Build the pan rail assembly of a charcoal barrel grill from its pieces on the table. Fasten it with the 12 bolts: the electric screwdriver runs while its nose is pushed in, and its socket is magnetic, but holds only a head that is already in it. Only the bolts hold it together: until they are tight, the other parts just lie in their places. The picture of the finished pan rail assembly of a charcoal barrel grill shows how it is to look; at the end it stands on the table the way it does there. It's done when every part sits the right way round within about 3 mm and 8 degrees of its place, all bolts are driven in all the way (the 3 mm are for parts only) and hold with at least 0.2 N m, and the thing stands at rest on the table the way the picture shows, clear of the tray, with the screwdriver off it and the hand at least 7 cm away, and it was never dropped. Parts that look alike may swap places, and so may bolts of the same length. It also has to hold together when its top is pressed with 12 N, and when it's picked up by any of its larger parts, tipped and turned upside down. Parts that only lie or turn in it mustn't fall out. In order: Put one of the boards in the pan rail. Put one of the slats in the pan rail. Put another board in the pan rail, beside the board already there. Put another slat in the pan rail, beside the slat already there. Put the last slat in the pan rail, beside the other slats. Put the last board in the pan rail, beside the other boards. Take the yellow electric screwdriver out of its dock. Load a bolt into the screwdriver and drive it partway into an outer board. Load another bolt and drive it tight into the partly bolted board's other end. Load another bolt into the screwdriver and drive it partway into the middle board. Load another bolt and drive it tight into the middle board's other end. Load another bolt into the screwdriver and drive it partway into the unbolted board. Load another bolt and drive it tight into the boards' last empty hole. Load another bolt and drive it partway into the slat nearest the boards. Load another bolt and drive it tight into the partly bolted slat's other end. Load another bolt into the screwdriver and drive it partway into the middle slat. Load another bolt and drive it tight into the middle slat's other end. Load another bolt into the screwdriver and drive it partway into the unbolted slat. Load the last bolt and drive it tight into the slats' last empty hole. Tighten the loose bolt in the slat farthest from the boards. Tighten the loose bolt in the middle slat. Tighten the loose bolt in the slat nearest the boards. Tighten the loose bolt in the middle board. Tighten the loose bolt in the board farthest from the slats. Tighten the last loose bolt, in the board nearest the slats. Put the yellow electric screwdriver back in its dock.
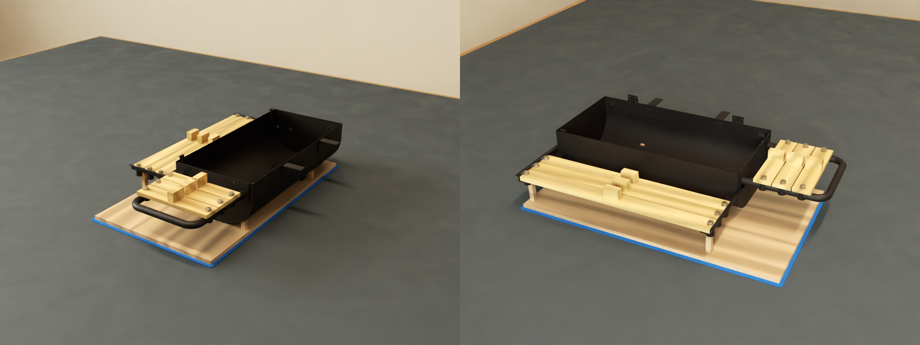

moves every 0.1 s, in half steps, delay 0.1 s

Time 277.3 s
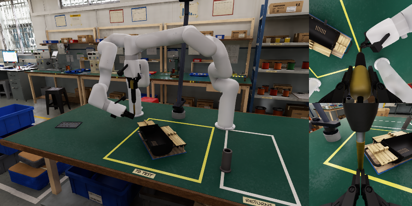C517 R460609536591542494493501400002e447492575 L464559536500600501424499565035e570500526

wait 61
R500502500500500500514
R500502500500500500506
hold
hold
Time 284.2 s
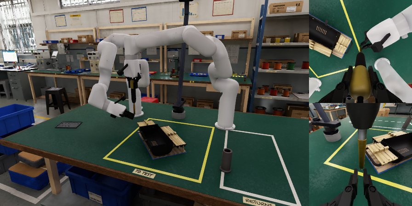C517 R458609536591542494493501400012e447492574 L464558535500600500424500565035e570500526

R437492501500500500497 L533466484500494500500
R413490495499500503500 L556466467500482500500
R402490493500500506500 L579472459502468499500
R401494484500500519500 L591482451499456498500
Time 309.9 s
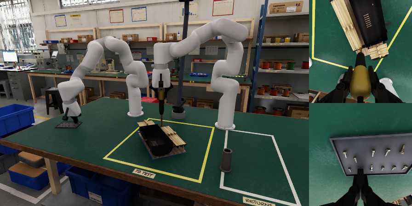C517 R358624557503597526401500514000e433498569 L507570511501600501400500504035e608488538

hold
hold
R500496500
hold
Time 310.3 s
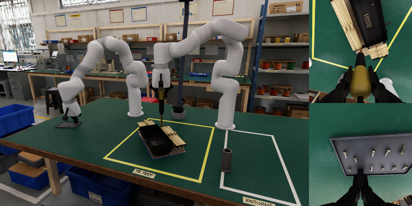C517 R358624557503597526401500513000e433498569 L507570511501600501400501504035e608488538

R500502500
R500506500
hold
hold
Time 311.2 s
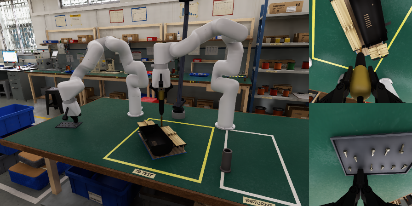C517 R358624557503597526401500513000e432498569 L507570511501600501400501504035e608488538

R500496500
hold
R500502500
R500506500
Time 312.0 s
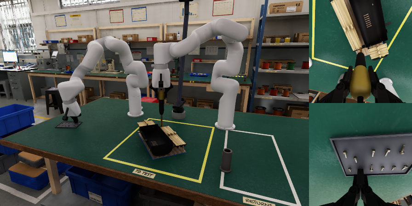C517 R358624557503597526401500513000e433498570 L507570511501600501400501504035e608488538

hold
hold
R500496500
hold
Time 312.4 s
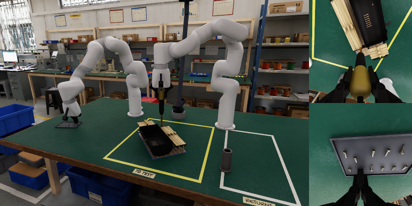C517 R358624557503597526401500513000e433498569 L507570511501600501400501504035e608488538

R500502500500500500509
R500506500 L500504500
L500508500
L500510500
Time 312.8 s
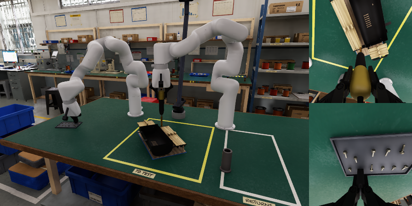C517 R358624557503597526401500513008e432498569 L507570511501600501400501504035e608488538

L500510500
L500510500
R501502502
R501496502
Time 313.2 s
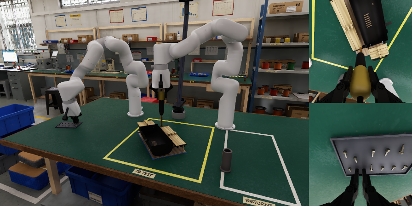C517 R358624557503597525401500513008e432498569 L507571511501600501400501504035e607488538

R501488502 L502508499
R499472503
R498462501
R498468501499502498500
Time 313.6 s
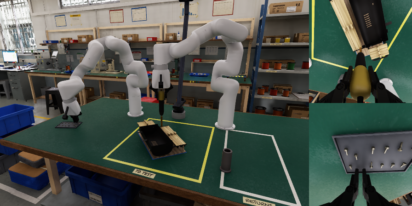C517 R358619557503597526401500513008e434496572 L507571511501600501400501504035e608488538

R498484501
R501498502
R498504501
R500506500
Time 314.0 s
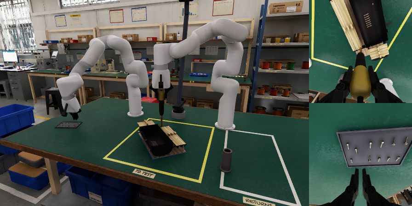C517 R358617557504597525401501514008e435496573 L507571511501600501400501504035e608488538

hold
hold
hold
hold
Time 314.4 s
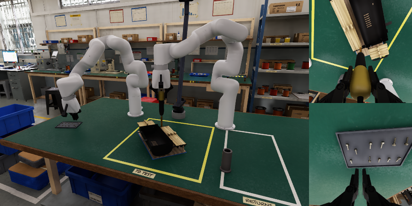C517 R358618557504597525401501514008e435496573 L507571511501600501400501504035e608488538

hold
L500500500
L500492500
L501482497
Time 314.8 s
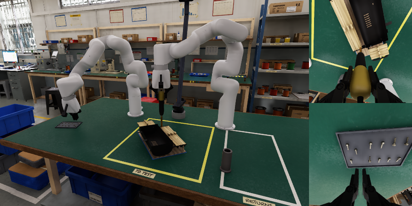C517 R358618557504597525401501514008e435496573 L507571511501600501400501504035e608488538

L501474496
L497472492
L497482492
hold
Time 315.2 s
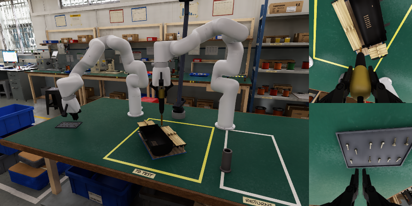C517 R358618557504597525401501514008e435496573 L507567510501600501400501504035e608487538

hold
hold
hold
hold
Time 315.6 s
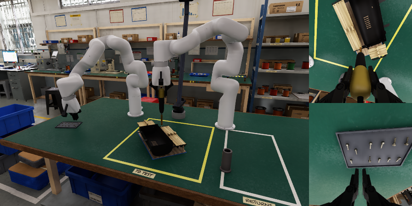C517 R358618557504597525401501514008e435496573 L507567510501600501400501504035e608487538

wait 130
R499498498
R502496493
R503494484500502500500
R507490472501504502500
R508488468501506502500
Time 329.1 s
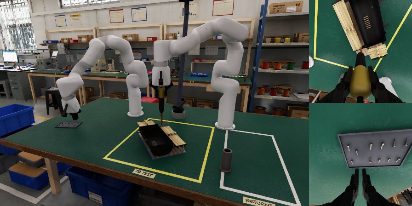C517 R358617555505597525401501515008e435496572 L507567510501600501400501504035e608487538

R506496470
R501504480
R502510489
R500508494
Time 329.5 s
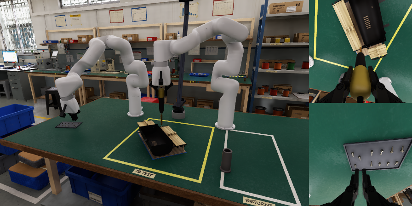C517 R359617550504597525401500517008e435496571 L507567510501600501400500504035e608487538

hold
hold
hold
hold
hold
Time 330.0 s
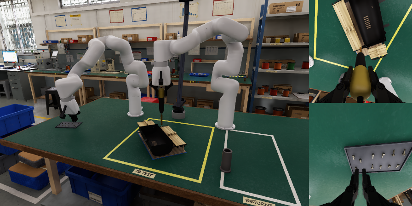C517 R359617550504597526401500517008e435497570 L507567510501600501400500504035e608487538

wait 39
R500502500500498500500
R498510501500488500500
R498518501500478500500
R498524501500472500500
R497522499500472500500
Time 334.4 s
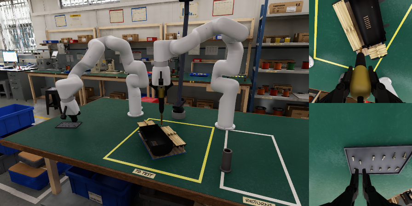C517 R359620550502597526400500507008e434497570 L507567510501600501400500504035e608487538

R500520500500478500500
R499510498498486501500
R498504501
R500502500500496500500
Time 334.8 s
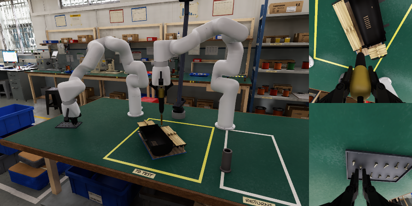C517 R359623550498597525400500493008e434498569 L507567510501600501400500504035e608487538

R500500500
hold
hold
hold
hold
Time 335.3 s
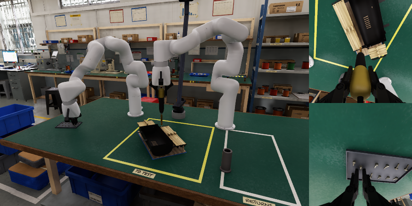C517 R359623550498597526400500492008e434498569 L507567510501600501400501504035e608487538

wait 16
R500502500
R500504500
R500506500
R500504500
R500504500
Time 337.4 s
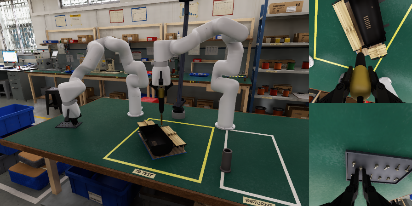C517 R359624550498597525400500492008e433498569 L507567510501600501400500504035e608487538

hold
R500504500500502500497
hold
R500502500500500500500
R501502502500500500495
hold
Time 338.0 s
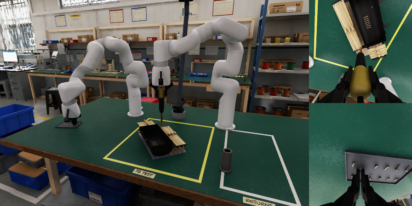C517 R358624549498597525400500493002e433498569 L507567510501600501400500504035e608487538

hold
hold
hold
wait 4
Re490498514
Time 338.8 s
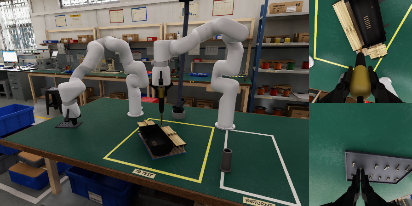C517 R358624550498597525400500493002e433498569 L507567510501600501400500504035e608487538

hold
hold
hold
hold
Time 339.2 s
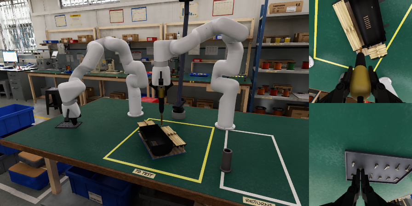C517 R358624550498597525400500493002e432498571 L507567510501600501400501504035e608487538

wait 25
R502498499
R502488499
R508478499500498500500
R522468496498496501500
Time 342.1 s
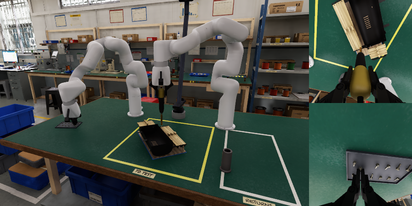C517 R359623550498597526400500493002e433496572 L507567510501600501400501504035e608487538

R546472492493486498500
R572482487486468497500
R584492485476454494500
R586496484469446490500
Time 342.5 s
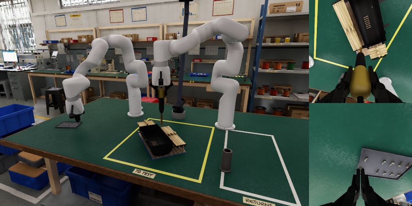C517 R370618548497598518403501477002e442491582 L507567510501600501400501504035e608487538

R576492488466446487500
R579494489466444482500
R579494489467446478500
R579492489470446475500
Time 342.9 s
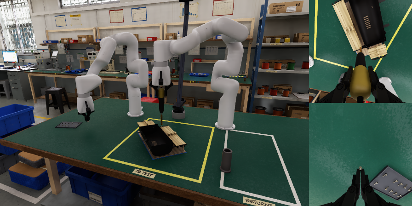C517 R388617545506600493421500438002e450488593 L507567510501600501400501504035e608487538

R583490487473444471500
R583490487477444470500
R579490489480446467500
R579490489481446464500
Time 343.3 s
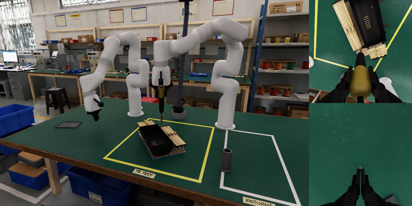C517 R403615543527595483447500415002e452488597 L507567510501600501400501504035e608487538

R581490488484444461500
R580492491488448462500
R583490489492456458500
R596490489494468453500
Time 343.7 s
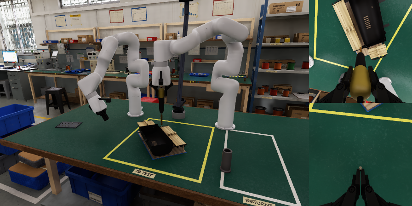C517 R420613541555583489482499402002e448488590 L507567510501600501400501504035e608487538

R602490489494482449500
R605488490496492446500
R598486490497498450500
R594488490498500458500
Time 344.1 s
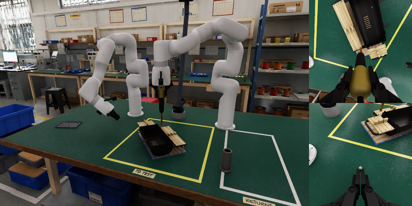C517 R440611538581559495494499400002e444491580 L507567510500600501400500504035e608487538

R581490490500502470500
R567492491500500481500
R551494494
R535496496501500496500
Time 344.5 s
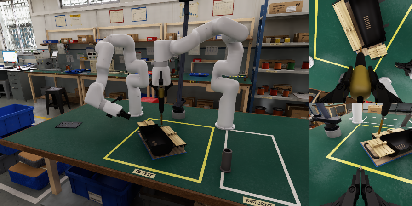C517 R457609537590543495494500400002e444492577 L507567510501600501400501504035e608487538

R516498496
hold
R502500499
R500500500
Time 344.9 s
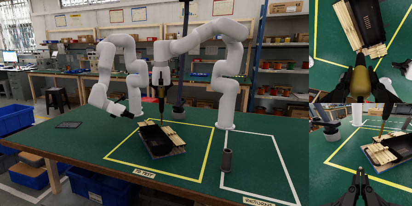C517 R459609536591542494494500400002e444491578 L507567510501600501400501504035e608487538

hold
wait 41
L497496503
L493492509
L485484522500502500500
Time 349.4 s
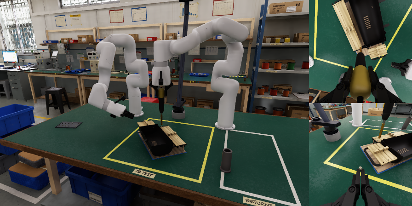C517 R459609536590542494494500400002e444491578 L506566511501600501400501504035e608488538

L476476538500506500500
L463466556500514500500
L450460569500524500500
L439458573498530501500
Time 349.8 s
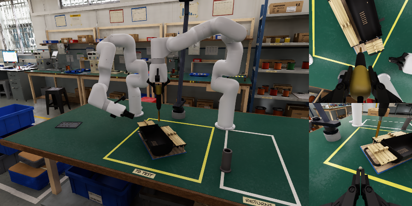C517 R459609536590542494494500400002e444491578 L499560521501600501401500513035e604488537

L428460566500534500500
L420468554500534500500
L412478540500534500500
L409488530500532500500
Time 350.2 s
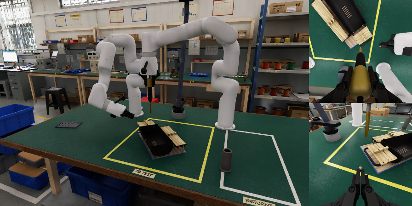C517 R459609536590542494494500400002e444491578 L483554533501600500407501537035e589491531

L412492516501526502500
L424494508501518502500
L436494506501512502500
L453496506501508502500
